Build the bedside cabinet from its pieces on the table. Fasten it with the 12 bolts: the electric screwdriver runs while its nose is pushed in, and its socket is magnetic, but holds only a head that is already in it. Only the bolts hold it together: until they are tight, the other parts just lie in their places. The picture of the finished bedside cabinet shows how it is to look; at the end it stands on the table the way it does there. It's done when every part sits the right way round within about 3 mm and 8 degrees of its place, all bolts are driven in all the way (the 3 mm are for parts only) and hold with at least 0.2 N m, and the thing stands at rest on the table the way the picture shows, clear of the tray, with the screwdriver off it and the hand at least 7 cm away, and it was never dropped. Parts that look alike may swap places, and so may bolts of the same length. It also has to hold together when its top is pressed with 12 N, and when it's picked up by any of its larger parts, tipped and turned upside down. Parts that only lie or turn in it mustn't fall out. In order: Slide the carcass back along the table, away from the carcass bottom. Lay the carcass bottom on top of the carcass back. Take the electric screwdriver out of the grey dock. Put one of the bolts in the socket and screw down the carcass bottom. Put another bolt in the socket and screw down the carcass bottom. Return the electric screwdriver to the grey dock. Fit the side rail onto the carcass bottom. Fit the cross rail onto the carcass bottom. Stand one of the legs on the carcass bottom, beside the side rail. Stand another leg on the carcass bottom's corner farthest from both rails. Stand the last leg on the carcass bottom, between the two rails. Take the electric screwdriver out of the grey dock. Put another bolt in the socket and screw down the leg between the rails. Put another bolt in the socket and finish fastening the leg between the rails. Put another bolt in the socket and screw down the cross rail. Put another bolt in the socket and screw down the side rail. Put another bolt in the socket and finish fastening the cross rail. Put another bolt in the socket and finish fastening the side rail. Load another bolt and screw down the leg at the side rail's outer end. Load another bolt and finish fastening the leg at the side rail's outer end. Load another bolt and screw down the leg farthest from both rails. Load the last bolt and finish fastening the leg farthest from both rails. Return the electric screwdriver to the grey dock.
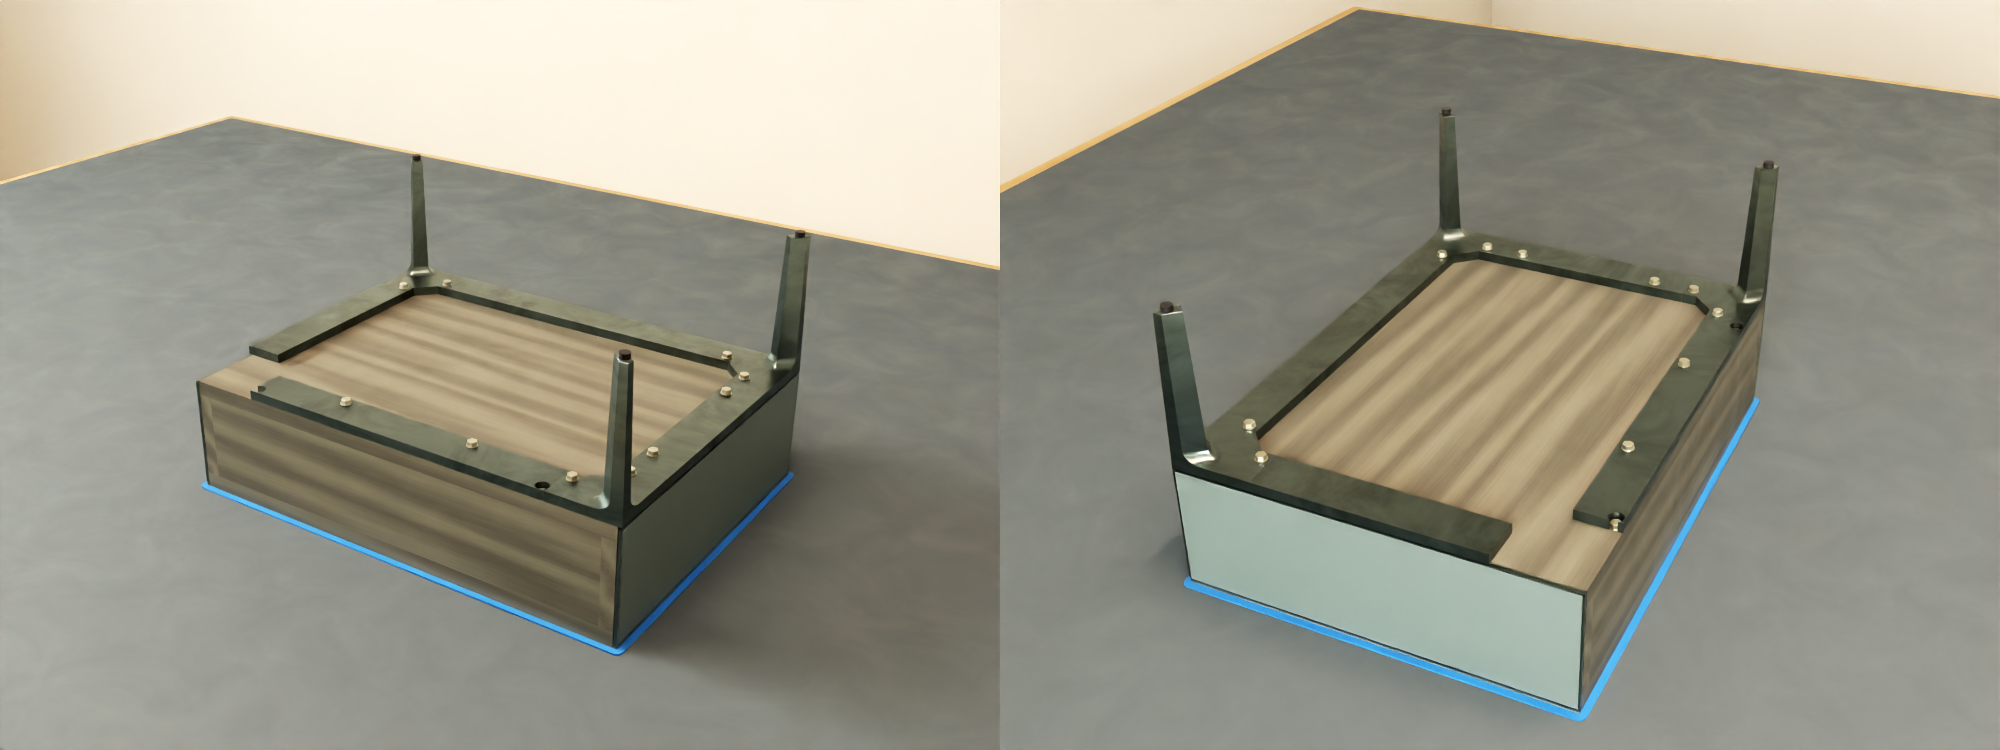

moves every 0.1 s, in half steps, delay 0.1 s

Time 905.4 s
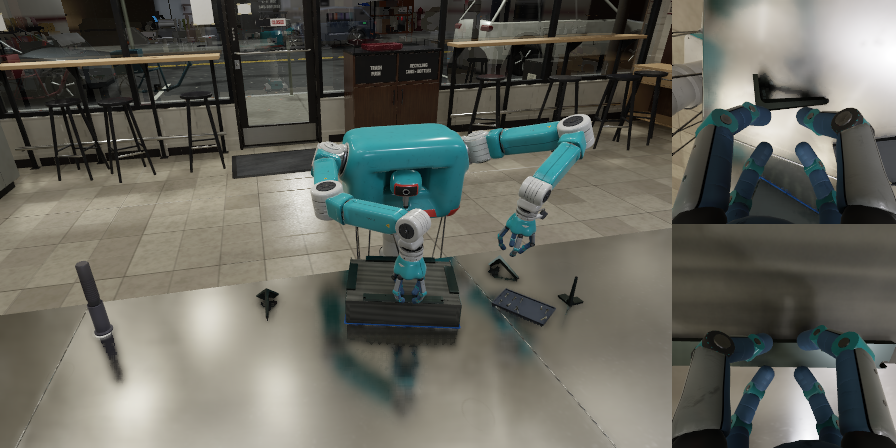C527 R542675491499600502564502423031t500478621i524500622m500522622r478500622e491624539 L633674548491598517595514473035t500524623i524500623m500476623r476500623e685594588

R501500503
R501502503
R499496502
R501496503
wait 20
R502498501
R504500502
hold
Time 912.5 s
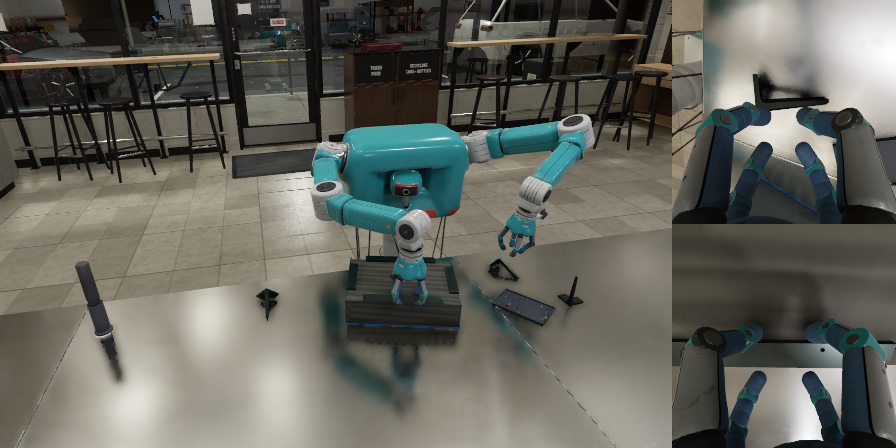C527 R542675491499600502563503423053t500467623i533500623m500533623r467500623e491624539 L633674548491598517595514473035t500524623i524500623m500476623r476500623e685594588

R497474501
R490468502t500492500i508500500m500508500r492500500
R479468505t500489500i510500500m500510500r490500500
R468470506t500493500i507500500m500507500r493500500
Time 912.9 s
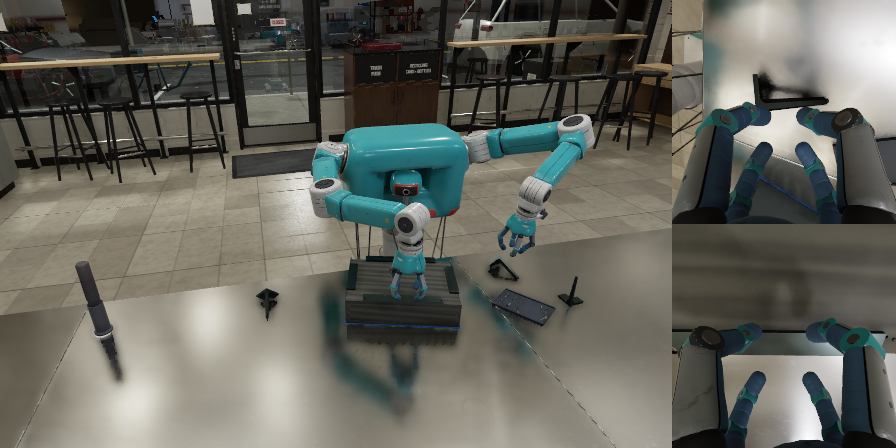C527 R540669491499600502564502423063t500461623i538500623m500538623r462500624e488622539 L633674548490598517595514473035t500524623i524500623m500476623r476500623e685594588

R457472505t500489500i512500500m500511500r488500500
R459476506t500495500i506500500m500506500r494500500
R467482508t500488500i513500500m500513500r487500500
R477486506t500495500i505500500m500506500r495500500
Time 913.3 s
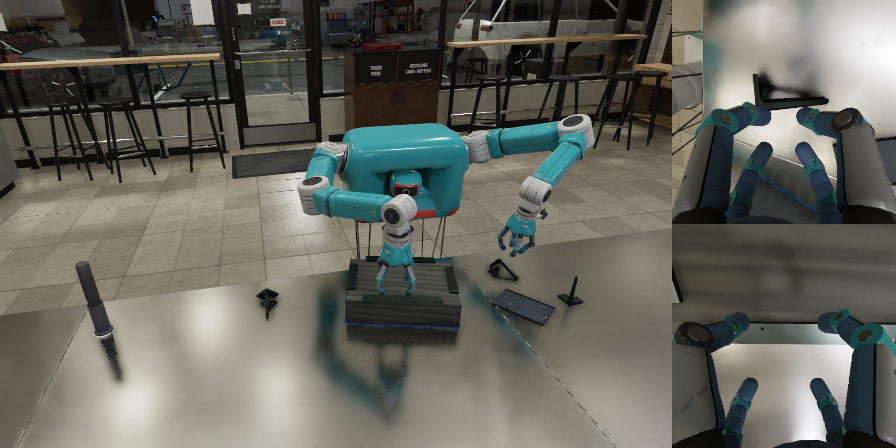C527 R532665492499600502564502423082t500452623i547500624m500548623r453500624e480620539 L633674548490598517595514473035t500524623i524500623m500476623r476500623e685594588

R484488505t500488500i512500500m500512500r488500500
R489492503t500485500i516500500m500516500r484500500
Rt500486500m500514500
Ri509500499r491500499
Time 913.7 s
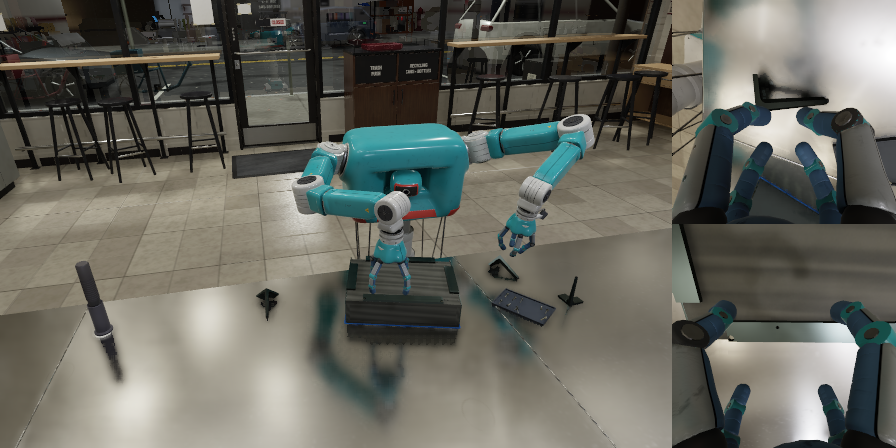C527 R529664492499600502564502423115t500436624i564500624m500564624r436500624e478620539 L633674548491598517595514473035t500524623i524500623m500476623r476500623e685594588

hold
hold
hold
hold
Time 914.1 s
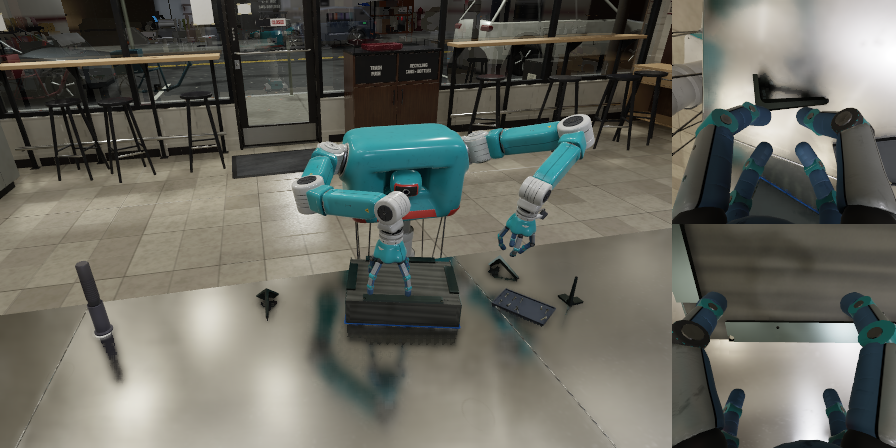C527 R529664492499600502564503423120t500433623i567500623m500566624r433500623e478620539 L633674548491598517595514473035t500524623i524500623m500476623r476500623e685594588

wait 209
Ri502500500r498500499
Rt500498500i508500498m500502500r492500497
Rt500496500i521500492m500504500r479500492
Rt500495500i522500490m500505500r476500489
Rm500504500
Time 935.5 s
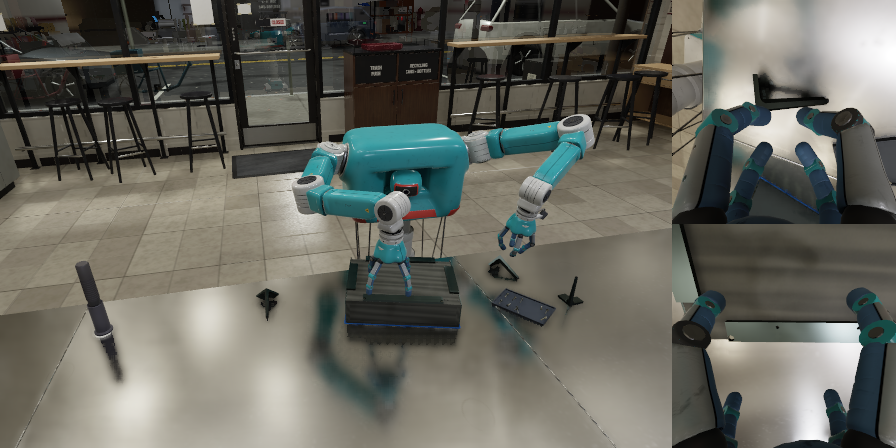C527 R529664492499600502563503423126t500430623i580500620m500569623r420500619e478620539 L633674548491598517595514473035t500524623i524500623m500476623r476500623e685594588

Ri511500492r490500493
Ri508500494r493500495
hold
hold
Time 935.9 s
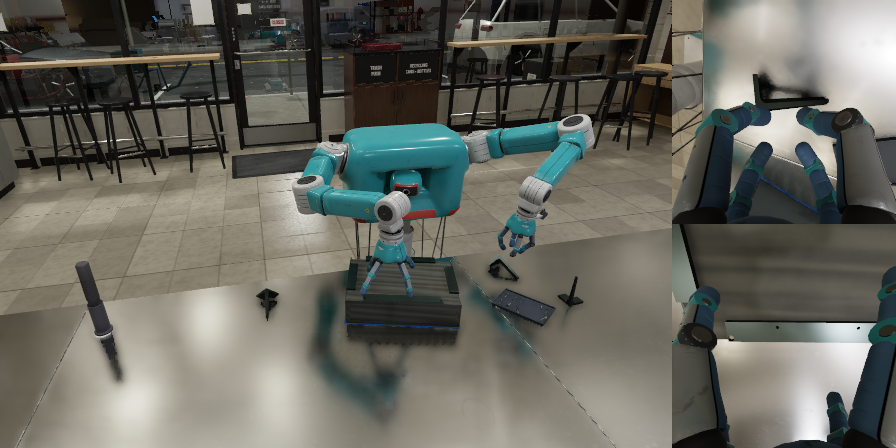C527 R529664492499600502563503423126t500427623i593500611m500573623r407500611e478620539 L633674548491598517595514473035t500524623i524500623m500476623r476500623e685594588

hold
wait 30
L499502502
L499512502
L499530502
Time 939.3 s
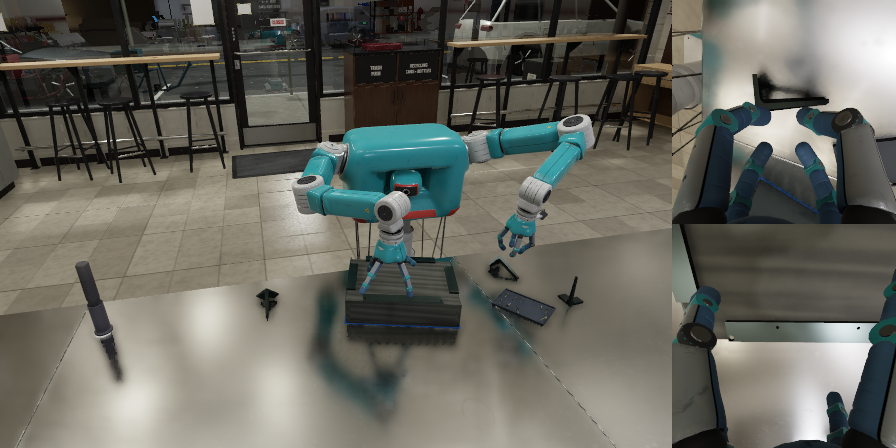C527 R529664492499600502563503423126t500428623i596500608m500573623r404500609e478620539 L633675548490598517595514473035t500524623i524500623m500476623r476500623e685594588

L500548500
L500558500
L498554499500502500500
L497542501
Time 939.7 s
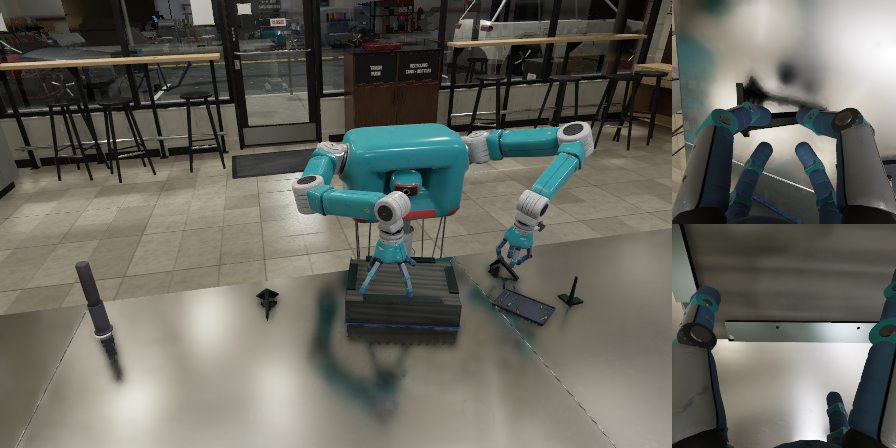C527 R529664492499600502563503423126t500428623i596500608m500573623r404500609e478620539 L633688548491598518595514472035t500524623i524500623m500476623r476500623e684601584

L496526503
L499512502
L499504502
hold
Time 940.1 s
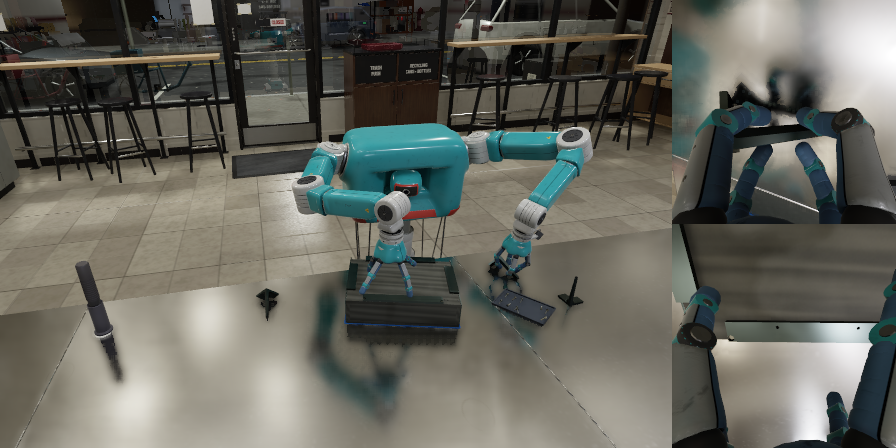C527 R529664492499600502564503423126t500428623i596500608m500573623r404500609e478620539 L633692548491598518595514472035t500524623i524500623m500476623r476500623e683603582

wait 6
Lt500496500i496500500m500505500r504500500
Lt500497499i496500499m500505499r504500499
Lt500493497i490500496m500510496r510500496
Lt500489495i485500493m500515493r515500493
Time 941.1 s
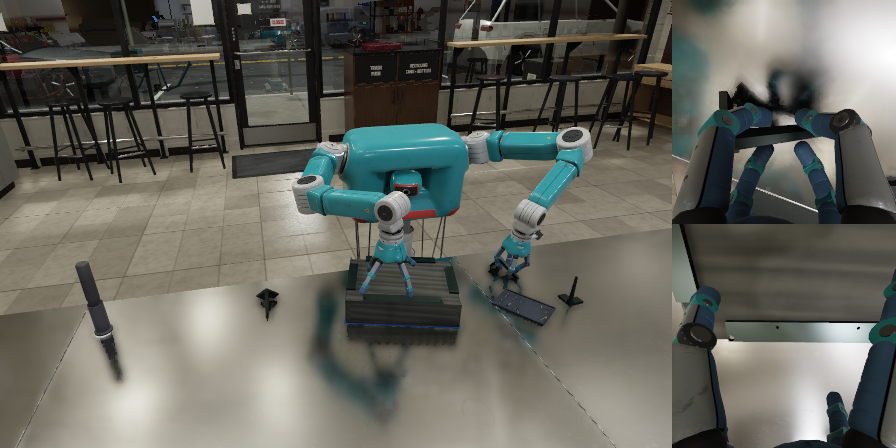C527 R529664492499600502563503423126t500428623i596500608m500573623r404500609e478620539 L633692548491598518595514472029t500521623i522500623m500479623r478500623e683603582

Lt500492497i489500496m500511496r511500496
Lt500494498i491500496m500509496r508500497
Lt500495498i490500496m500510496r507500497
Li490500495m500510495r508500496
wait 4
L499496502
L499492502
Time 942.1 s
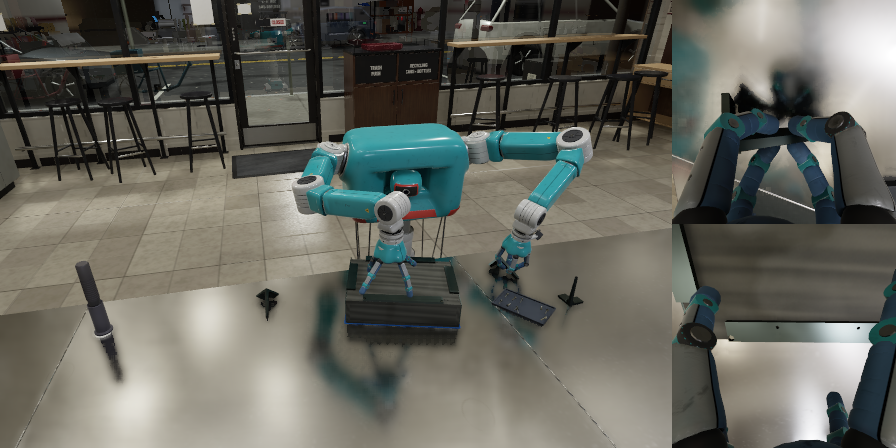C527 R529664492499600502563503423126t500428623i596500608m500573623r404500609e478620539 L633692548491598518595514472015t500514621i515500620m500486620r487500620e683603582

L499488502
L500480504r507500497
L500470504
L501466503
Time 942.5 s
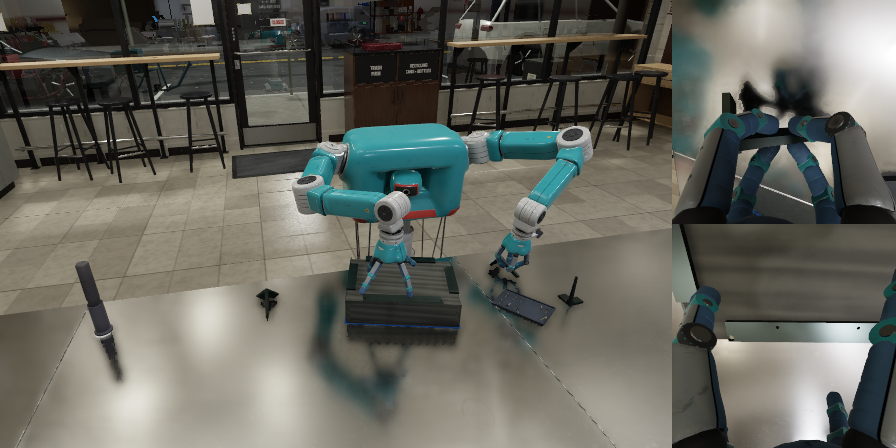C527 R529664492499600502563503423126t500428623i596500608m500573623r404500609e478620539 L632689548491598518595514472015t500514621i515500620m500486620r487500620e684601584

L500468500
L500476500
L502484501
hold
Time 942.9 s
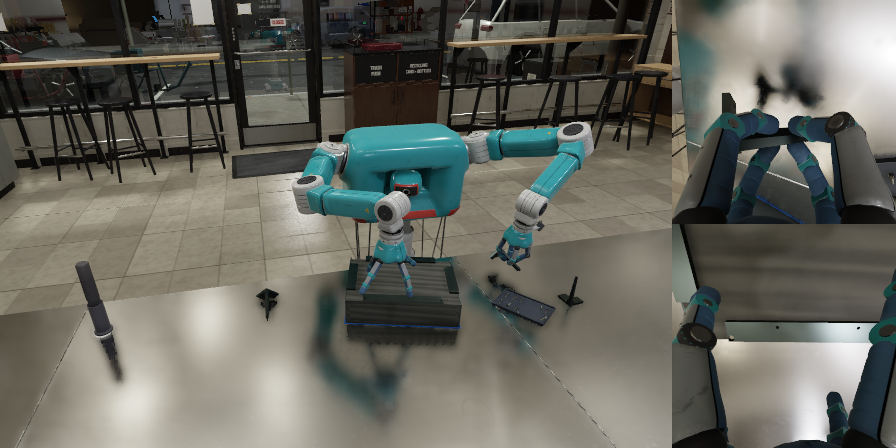C527 R529664492499600502563503423126t500428623i596500608m500573623r404500609e478620539 L633684548491598518595514472015t500514621i515500620m500486620r487500620e684599585

Lm501510495
L499496502m501510495
Lm501510495
Lm501510495
Lm501510495
Lm501510495
Lm501510495
Li490499495m501510495
Li490499495m501510495
Li490499495m501510495
Li490499495m501510495r507499496
Li490499495m501510495r507499496
Li490499495m501510495r507499497
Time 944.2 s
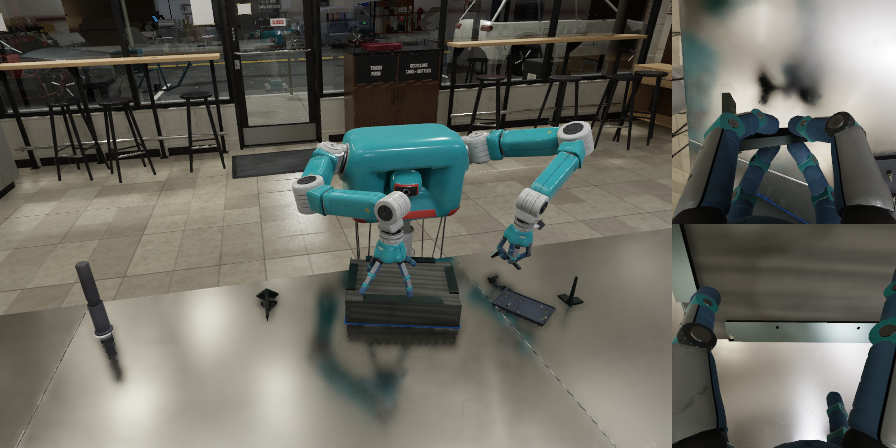C527 R529664492499600502563503423126t500428623i596500608m500573623r404500609e478620539 L633683548491598518595514472015t500514621i515500620m500486620r487500620e684599585

Li490499495m501510495r507499497
Li490499495m501510495r507499497
Li490499495m501510495r507499497
Li490499495m501510495r507499497
Li490499495m501510495r507499496
Li490499495m502510495r507499496
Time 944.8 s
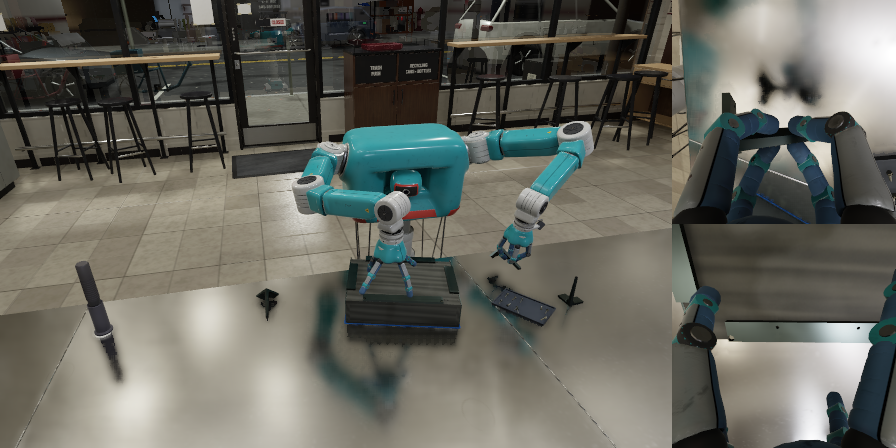C527 R529664492499600502563503423126t500428623i596500608m500573623r404500609e478620539 L633683548491598518595514472015t500514621i515500620m500486620r487500620e684599585

Li490499495m502510495r507499496
Li490499495m502510495r507499497
Li490499495m502510495r507499497
Li490499495m502510495r507499497
Li490499495m502510495r507499497
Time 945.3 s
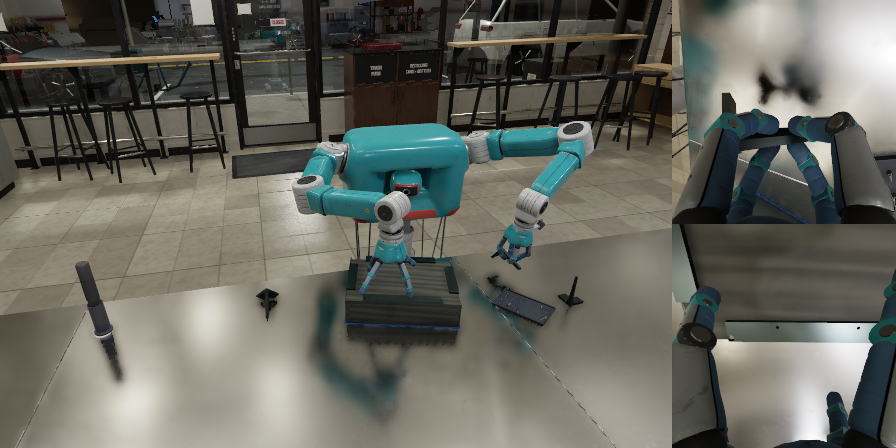C527 R529664492499600502563503423126t500428623i596500608m500573623r404500609e478620539 L633683548491598518595514472015t500514621i515500620m500486620r487500620e684599585

Li490499495m502510495r507499497
Li490499495m502510495r507499496
Li490499495m502510495r507499496
Li490499495m502510495r507499496
Li490499495m502510495r507499497
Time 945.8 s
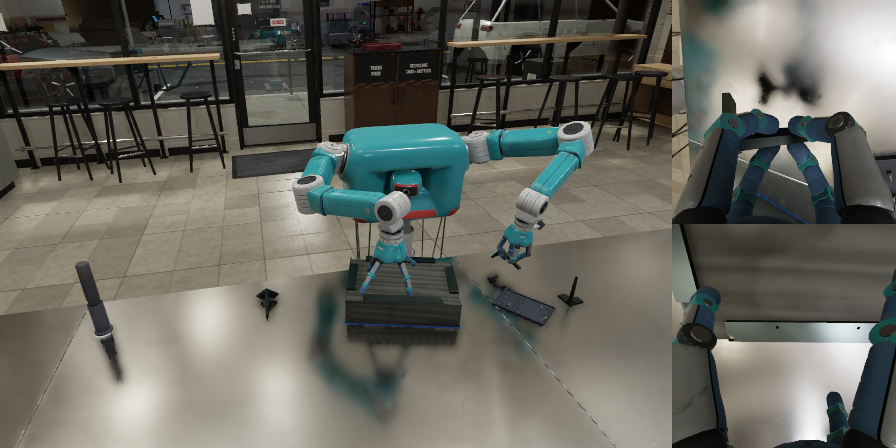C527 R529664492499600502563503423126t500428623i596500608m500573623r404500609e478620539 L633683548491598518595514472015t500514621i515500620m500486620r487500620e684599585

Li490499495m502510495r507499497
Li490499495m502510495r507499497
Li490499495m502510495r507499497
Li490499495m502510495r507499497
Li490499495m502510495r507499496
Li490499495m502510495r507499496
Li490499495m502510495r507499496
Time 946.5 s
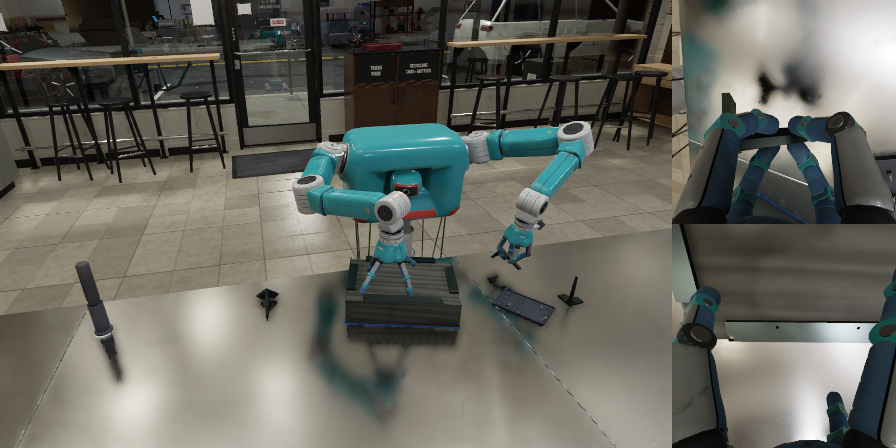C527 R529664492499600502563503423126t500428623i596500608m500573623r404500609e478620539 L633683548491598518595514472015t500514621i515500620m500486620r487500620e684599585

Li490499495m502510495r507499497
Li490499495m502510495r507499497
Li489499495m502510495r507499497
Li489499495m502510495r507499497
Li489499495m502510495r507499497
Li489499494m502510494r507499496
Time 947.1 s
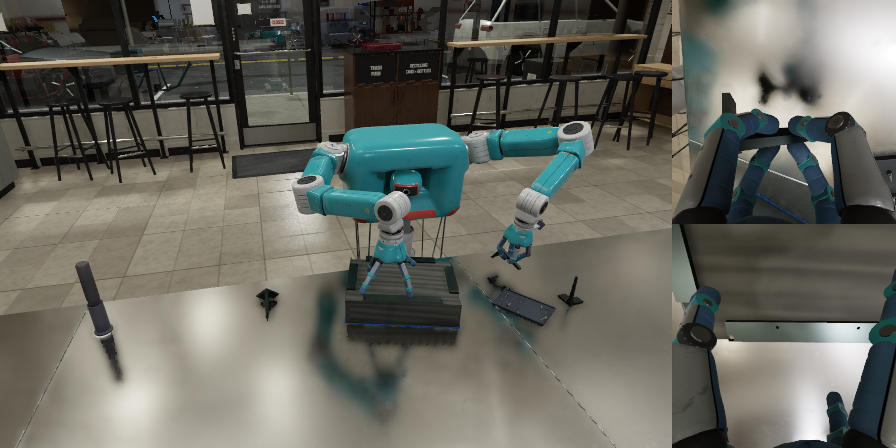C527 R529664492499600502563503423126t500428623i596500608m500573623r404500609e478620539 L633683548491598518595514472015t500514621i515500621m500486620r487500620e684599585

Li489499494m502510494r507499496
Li489499494m503510494r507499496
Li489499494m503510495r506499497
Li489499494m503510495r506499497
Li489499494m503510495r506499497
Li489499494m503510495r507499497
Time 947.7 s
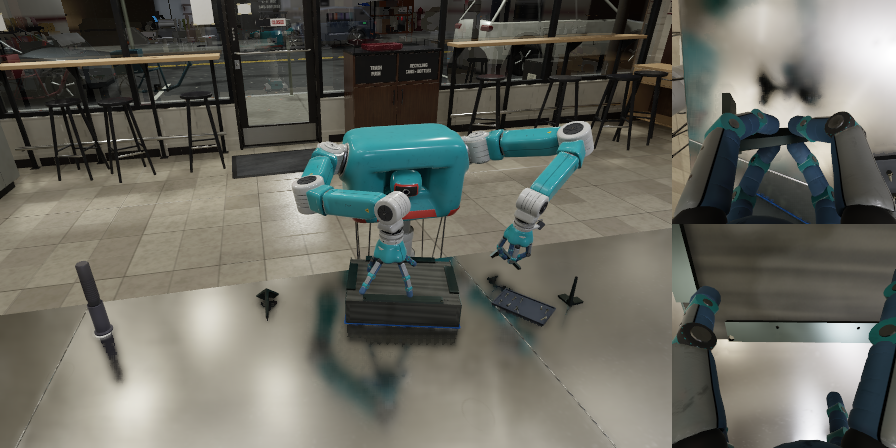C527 R529664492499600502563503423126t500428623i596500608m500573623r404500609e478620539 L633683548491598518595514472015t500514621i515500620m500486620r487500620e684599585

Li489499494m503510495r507499497
Lt500496498i489499494m503510495r507499497
Li489499494m503510495r507499497
Li489499494m503510495r507499497
Li489499494m503510495r507499497
Li489499494m503510495r507499496
Li489499494m503510495r507499496
Li489499494m503510495r507498496
Li489499494m503510495r506498497
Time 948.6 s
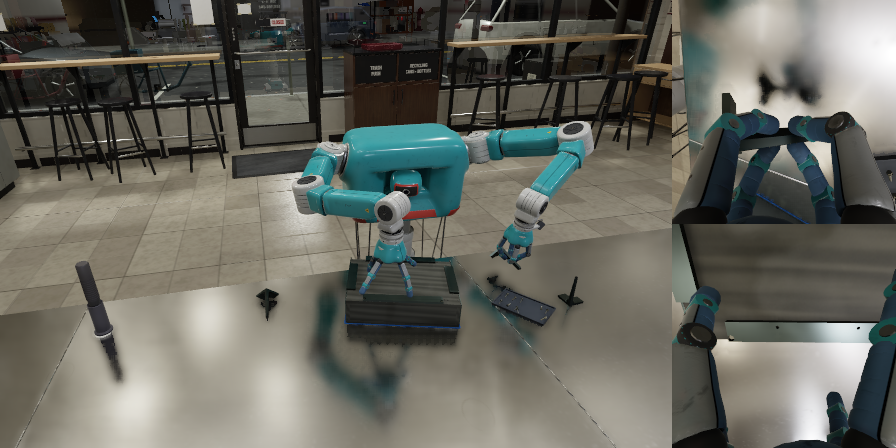C527 R529664492499600502563503423126t500428623i596500608m500573623r404500609e478620539 L633683548491598518595514472015t500514621i515500620m500486620r487500620e684599585

Li489498494m503510495r506498497
Li489498494m503510495r506498497
Li489498494m503510495r506498497
Li489498494m503510495r506498497
Li489498494m503510495r506498497
Li489498494m503510495r506498497
Li489498494m503510495r506498497
Li489498494m503510495r506498497
Li489498494m503510495r506498497
Li489498494m503510495r506498497
Li489498494m503510495r506498497
Li489498494m503510495r506498497
Li489498494m503510495r506498497
Li489498494m503510495r506498497
Li489498494m503510495r506498497
Li489498494m503510495r506498497
Li489498494m503510495r506498497
Li488498494m503510495r506498497
Li488498494m503510495r506498498
Li488498494m503510495r506498498
Li488498494m503510495r506498497
Li488498494m503510495r506498497
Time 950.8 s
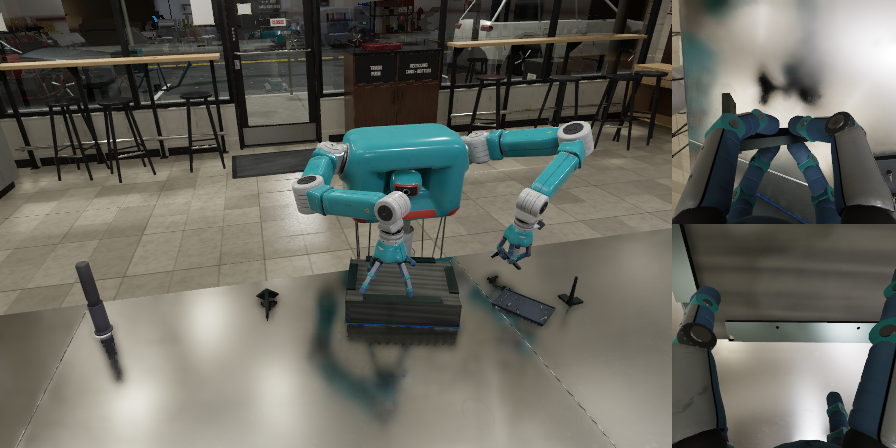C527 R529664492499600502563503423126t500428623i596500608m500573623r404500609e478620539 L633683548491598518595514472015t500514621i515500620m500486620r487500620e684599585

Li488498494m503510495r506498497
Li488498494m503510495r506498497
Li488498494m503510495r506498497
Li488498494m503510495r506498497
Li488498494m503510495r506498497
Li488498494m503510495r506498497
Li488498494m503510495r506498497
R505494507498494499500t500504501i499500501m500493502r501500501 L497494501500506504500i488498494m503510495r506498497
R510490514497488496500t500508503i497500503m500487504r504500503 L494490499499512511500t501497499i488498494m503510495r506498497
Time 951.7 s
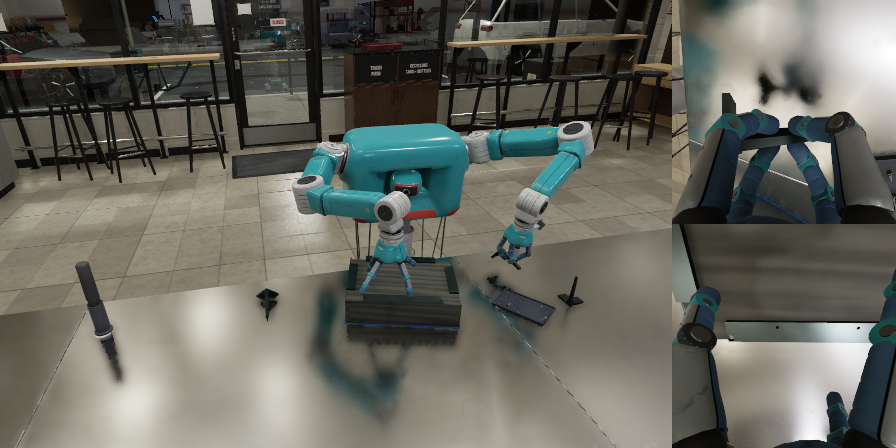C527 R530663492499600502564502423126t500428623i596500608m500572623r404500609e478620539 L633683548490598518595515471015t500514621i515500620m500486620r487500620e684599585

R522486523494478495500t500514504i495500505m500479505r505500504 L490488497496524521500i488498494m503510495r506498497
R533482531493466492500t500514503i494500505m500479504r505500504 L485484494493536530500i488498494m503510495r506498497
R544478537489456490500t500512502i493500505m500482502r505500504 L482482495492542537500i488498493m503510495r506498497
R549476541488448489500t500506500i494500505m500490500r505500504e492494503 L482480495491546538500i488498493m503510495r506498497
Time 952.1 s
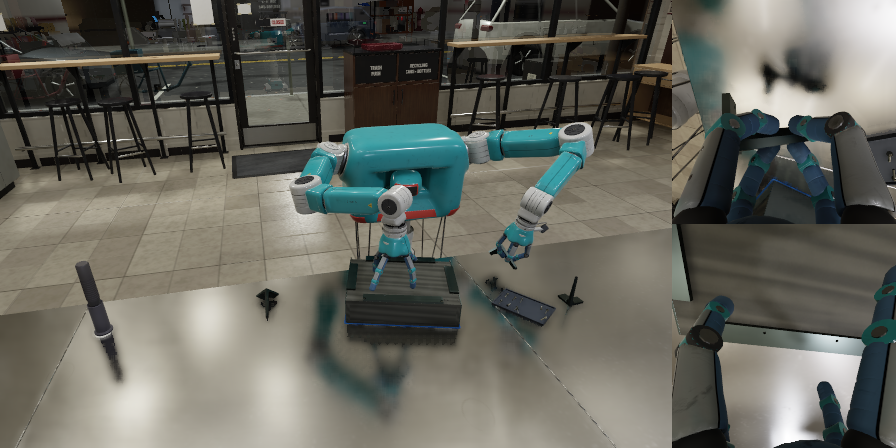C527 R534661496503600499576497435101t500440627i591500613m500555628r408500612e476620540 L630681547479596518585527455016t500515621i515500620m500486620r487500620e687601587

R552474547489446487500t500506499i496500503m500492499r506500504 L480478494490550540500i488498493m503510495r506498497
R554472548489446487500t500504498i498500501m500495498r506500504 L479478493488550541500i488498494m503510495r506498497
R555474547489446487500t500507498m500493497r506500504 L479482493485548542500i488498494m503510495r506498497
R554474544488446489500t500509497i499500501m500490495r506500503 L479480493482544543500i488498494m503510495r506498497
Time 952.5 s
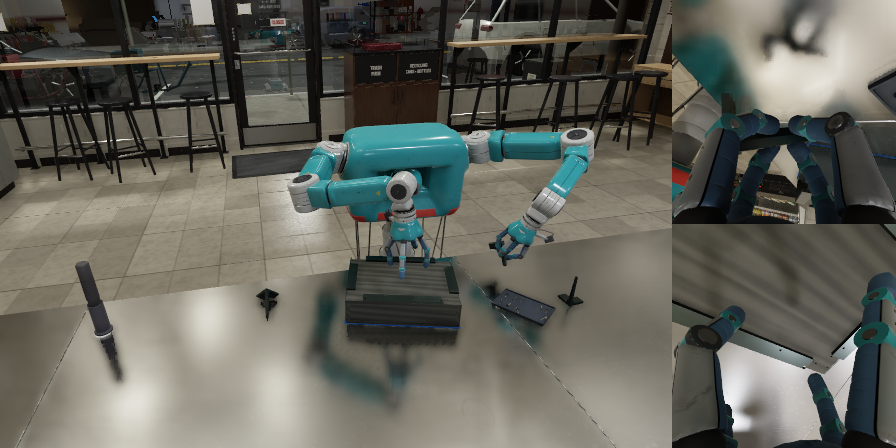C527 R547656507515599492596483476078t500450626i584500618m500541627r415500617e476619540 L625676546456587523547544424015t500515621i514500620m500486620r487500620e690608589

R551476545486448488500t500502497i511500491m500507496r490500493 L479478493478542543500i488498493m503510495r506498497
R550478546485448490500t500502498m500507498r489500492 L479478493475540543500i488498493m503510495r506498497
R549478548482448491500i510500492 L480480494472538544500i488498493m503510495r506498497
R552474547480448492500t500503500i506500495m500498500r493500494 L482480495470538545500i488498494m503510495r506498497
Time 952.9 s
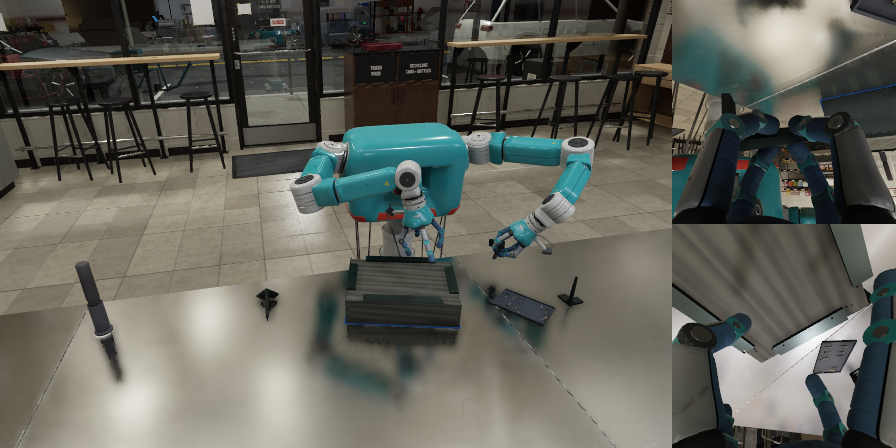C527 R559651516527596490595475517074t500455623i592500612m500542623r409500613e478619539 L620672544437573526506538408015t500515621i514500620m500486620r487500620e691615590

R552474547477450492500t500505500 L479480496468536544500t501496498i488498494m503510495r506498497
R554474548475452492500t500504499i501500500m500494499r497500498 L478480495468532544500i488498494m503510495r506498497
R552476547472452492500t500509498i497500503m500487497r502500502e522488496 L476480494465530545500i488498494m503510495r506498497e497536496
R553478546471450494500t500512498i495500504m500483496r505500504 L477482492463526546500i488498493m503510495r506498497
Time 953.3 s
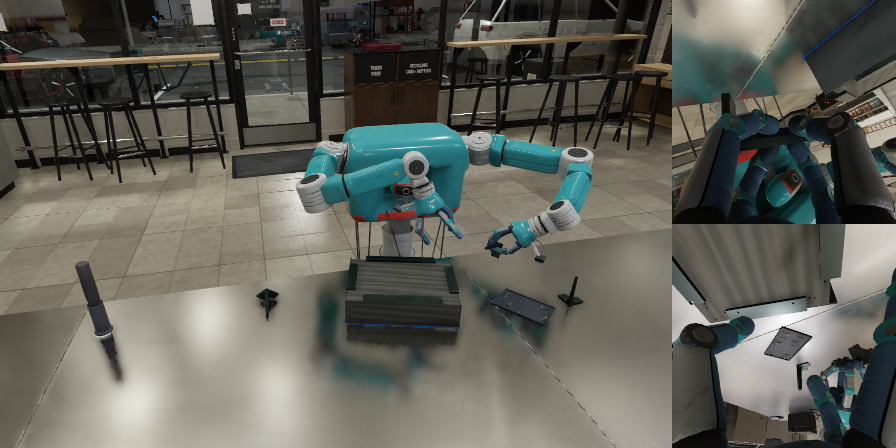C527 R571646526537591485580477556066t500460623i597500608m500539623r404500609e483617539 L615668543422556529473511404015t500514621i514500620m500486620r487500620e691624590

R555478547471450494500t500515497i493500506m500479495 L477482492461522545500i488498493m503510495r506498497
R557474546472452492500t500513497i494500505m500483495r505500504 L477480492458518546500i488498493m503510495r506498497
R555476547474452493500t500512497i495500504m500485496r505500504 L478482495456516545500i488498494m503510495r506498497
R553478546474454493500t500509499i494500504r506500504 L479482493456516545500i489498494m503510495r506498497
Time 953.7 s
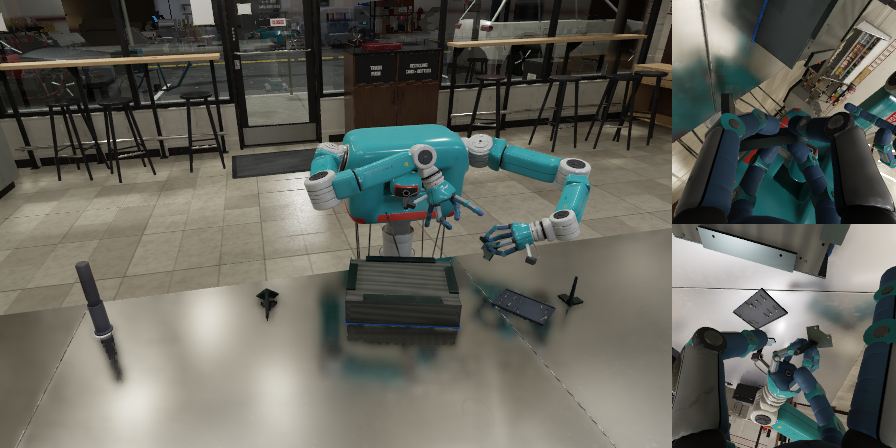C527 R584641536548586482552489585028t500476620i590500614m500518618r410500613e490616538 L610664541411536528461470413015t500514621i514500620m500486620r487500620e689634590

R548494534479464493500t500508498m500492498r506500504 L480482494459514544500i489498494m503510495r506498497
R539510516487478495500t500508498m500492498r506500504 L482482495464512540500i488498494m503510495r506498497
R526516502494490499500t500506499i497500502m500494499r506500503 L486486497474508529500i488498494m503510495r506498497
R514516498t500491505i512500491m500515507r490500493 L491492500484506519500i488498494m503510495r506498497
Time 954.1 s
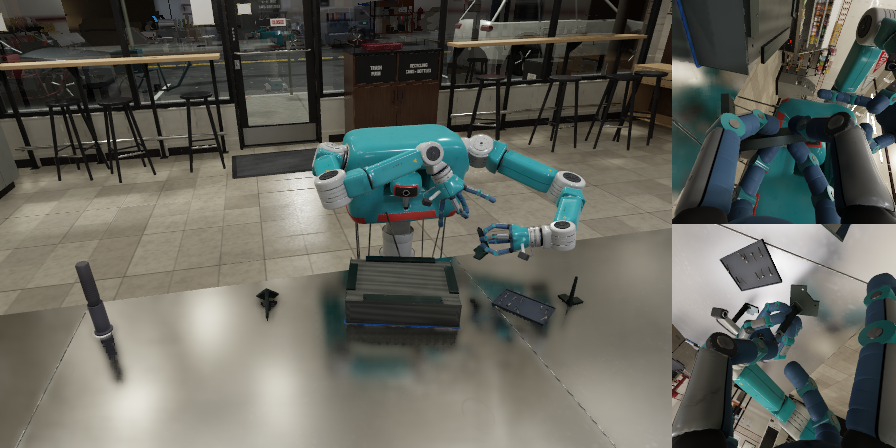C527 R593640542555582483531499595010t500485618i584500618m500509616r416500618e495616539 L606660539406518529466438429015t500514621i514500620m500486620r487500620e687642589

R507508499t500489506m500517508r489500492 L495494502491504509500i488498494m503510495r506498497
R502502501 Li488498494m503510495r506498497
Rr493500494 Li488498494m503510495r506498497
Li488498494m503510495r506498497
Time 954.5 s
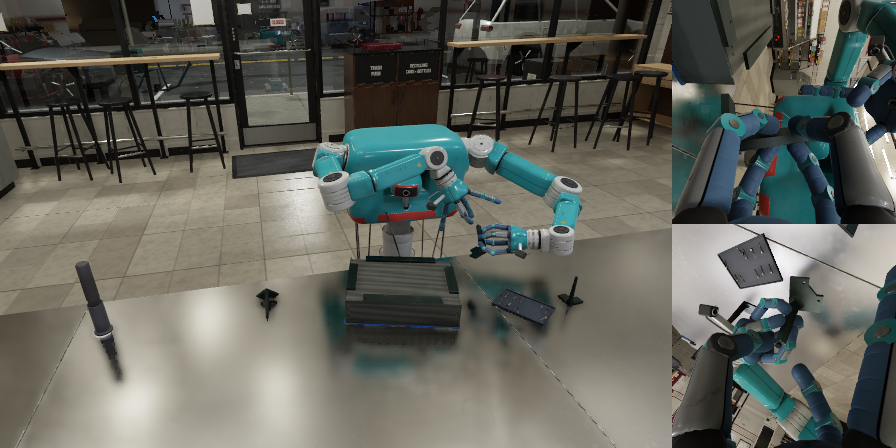C527 R595643541555582483530500596032t500477623i595500610m500522623r407500612e497618539 L605660539406512531470430435015t500514621i514500620m500486620r487500620e685645588

Li488498494m503510495r506498497
Li488498494m503510495r506498497
Li488498494m503510495r506498497
Li488498494m503510495r506498497
Li488498494m503510495r506498497
Lt501496498i488498493m503510495r506498496
Lt501496498i488498493m503510495r506498496
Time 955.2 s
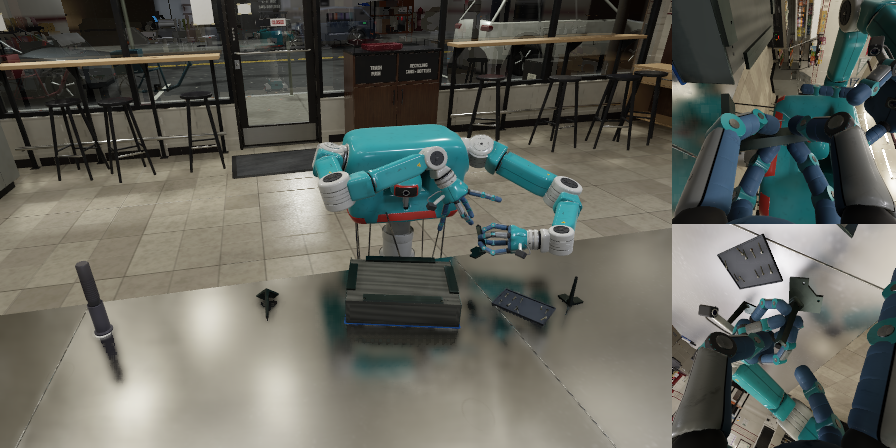C527 R595643541555582483530500595033t500476623i596500609m500523623r404500609e497618539 L605660539406512531470430435015t500514621i514500620m500486620r487500620e685645588

Lt501496498i488498493m503510495r506498497
Li488498493m503510495r506498497
Li489498494m503510495r506498497
Li489498494m503510495r506498497
Li489498494m503510495r506498497
Li488498494m503510495r506498497
Li488498494m503510495r506498497
Li488498494m503510495r506498497
Li488498493m503510495r506498497
Li488498493m503510495r506498497
Li488498493m503510495r506498497
Li489498494m503510495r506498497
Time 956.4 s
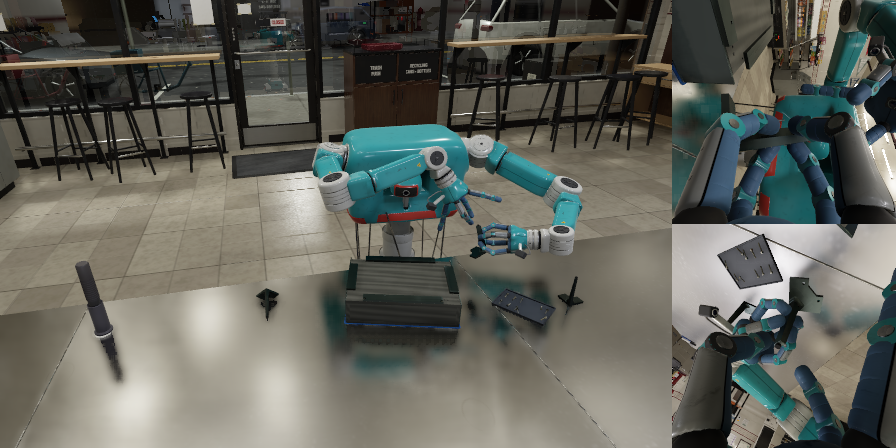C527 R595643541555582483530500595033t500476623i596500609m500523623r404500609e497618539 L605660539406512531470430435015t500514621i514500620m500486620r487500620e685645588

Li489498494m503510495r506498497
Li489498494m503510495r506498497
Lt501496498i488498494m503510495r506498497
Lt501496498i488498494m503510495r506498497
Lt501496498i489498494m503510495r506498497
Li488498493m503510495r506498497
Li488498493m503510495r506497497
Li488498494m503510495r506497497
Li489498494m503510495r506497497
Li489498494m503510495r506497497
Li488498494m503510495r506497497
Li488497494m503510495r506497497
Li488497494m503510495r506497498
Li488497494m503510495r506497498
Li488497493m503510495r506497497
